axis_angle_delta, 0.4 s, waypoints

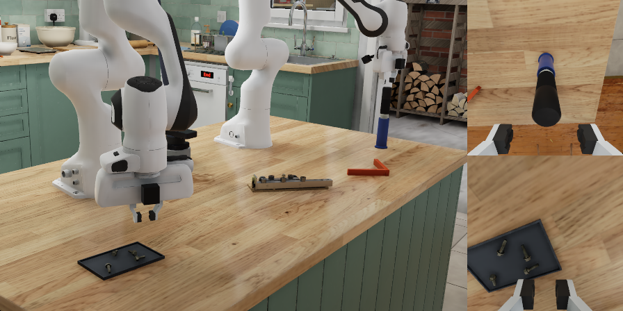R 435 -561 844, -3 3 -100, 50 87 1, 20. L 430 666 1015, 0 0 -100, 5 100 0, 62. Camera 1260 -1361 1295, -58 77 -27, 79 61 3

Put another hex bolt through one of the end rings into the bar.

right position: -0.2 -10.3 -3.4; rotation: -0.52 -0.85 0.02 12.3
left position: 0.0 0.0 0.0
